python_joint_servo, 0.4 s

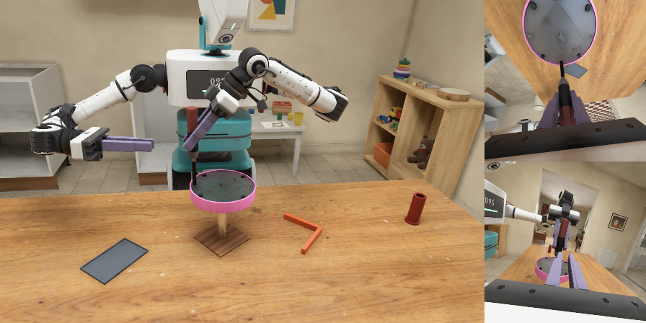R joints 16 63 -9 101 -30 67 -82, 442 -208 306, 17 99 -1, 98 -17 9, 15. L joints 87 16 -63 93 97 -80 -14, 439 -105 309, 0 -62 -79, 100 -1 0, 28. Torso joints 322. Base. Camera 1258 -123 655, -88 17 -44, 17 98 4
right.servo_j([0.274, 1.102, -0.160, 1.760, -0.527, 1.162, -1.431])
right.gripper.move(0.015)
left.servo_j([1.519, 0.277, -1.094, 1.616, 1.696, -1.391, -0.239])
left.gripper.move(0.028)
torso.move(0.322)
base.move(0.000, 0.000, 0.000)

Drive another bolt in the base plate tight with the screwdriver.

right.servo_j([0.276, 1.100, -0.161, 1.758, -0.527, 1.163, -1.433])
left.servo_j([1.499, 0.278, -1.093, 1.617, 1.685, -1.388, -0.243])
left.gripper.move(0.019)
torso.move(0.323)
